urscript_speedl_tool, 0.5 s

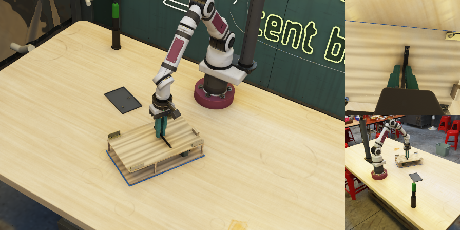R 22 1216 1276, 0 100 0, 86 0 51, 10. Camera 1301, 4 66 75, 100 -5 0

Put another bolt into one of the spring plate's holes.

speedl(in_tool([0.000, 0.001, -0.006, 0.00, 0.00, 0.00]), a=5)
rq_move(223)
